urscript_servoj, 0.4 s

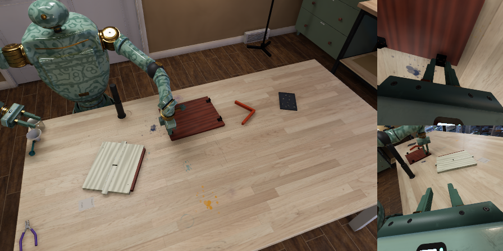R joints 114 86 -118 130 149 -24 116, 455 -201 165, 39 84 -38, 91 -42 0, 38. L joints 78 39 -50 56 108 -128 -35, 612 405 40, -11 -1 -99, 99 2 -11, 23. Torso joints 211. Base. Camera 1460 238 1030, -64 21 -74, 32 95 -1
servoj([1.9834, 1.4984, -2.0533, 2.2626, 2.5930, -0.4146, 2.0222]) # right
rq_move(167) # right
servoj([1.3608, 0.6857, -0.8798, 0.9780, 1.8818, -2.2325, -0.6063]) # left
rq_move(201) # left
set_torso([0.211])
set_base([0.000, 0.000, 0.0000])

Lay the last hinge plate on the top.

servoj([1.9828, 1.4985, -2.0529, 2.2623, 2.5956, -0.4152, 2.0199]) # right
servoj([1.3684, 0.6617, -0.8851, 0.9251, 1.8704, -2.2348, -0.6286]) # left
rq_move(254) # left
